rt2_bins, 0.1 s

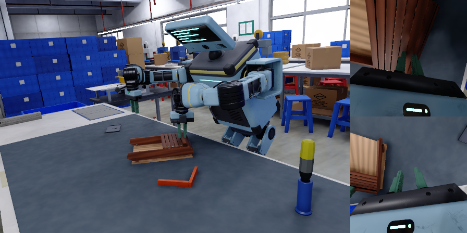R 490 -290 173, 0 -1 -100, 0 -100 1, 30. L 408 29 79, 5 -2 -100, -86 50 -6, 15. Base. Camera 1129 1002 513, -56 -79 -27, -80 59 -8

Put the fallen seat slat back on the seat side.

0 128 128 128 128 128 128 186 129 129 126 128 128 128 236 128 128 128
